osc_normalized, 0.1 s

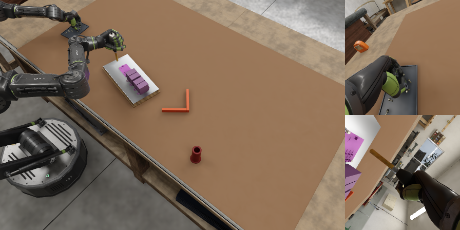R 571 -380 969, 41 -91 -11, 90 42 -10, 0, tips 36 65 103, 20 36 70, 5 35 70, -9 31 66, -21 29 63. L 645 140 760, 15 -15 -98, -83 -56 -4, 0, tips 18 -36 107, 19 -59 108, 6 -43 74, -10 -40 66, -21 -39 60. Base. Camera -36 -1171 1863, 42 35 -84, 64 -77 0

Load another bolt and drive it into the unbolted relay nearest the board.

[0.000, 0.000, 0.000, 0.000, 0.000, 0.000, 1.00, 0.000, 0.000, 0.000, 0.000, 0.000, 0.000, 0.000, 0.000, 0.000, 0.000, 0.000, 0.000, 0.000, 0.000, 0.000, -0.004, -0.002, -0.009, 0.000, 0.000, 0.000, 0.99, 0.000, 0.000, 0.000, 0.000, 0.000, 0.000, 0.000, 0.000, 0.000, 0.000, 0.000, 0.000, 0.000, 0.000, 0.000, 0.000, 0.000, 0.000]
